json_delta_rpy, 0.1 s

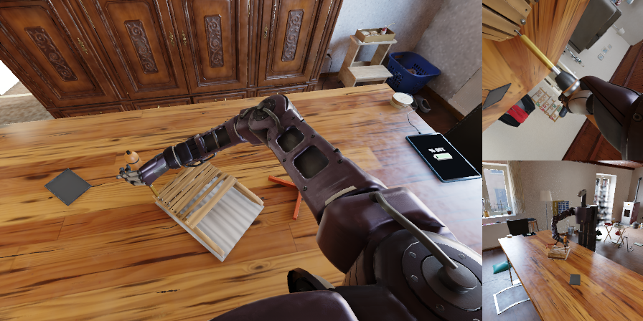R 555 117 201, 65 76 -8, -76 63 -16, 0, tips 16 59 94, 18 63 105, 4 35 101, -10 53 102, -20 78 90. Base. Head -24 53. Camera 120 -32 691, 55 -24 -80, -41 -91 0

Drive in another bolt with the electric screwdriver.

{"arm": {"position": {"x": -0.2, "y": -0.1, "z": -0.6}, "ring": {"ring_x": 0.0, "ring_y": -1.0, "ring_z": 0.1}}}
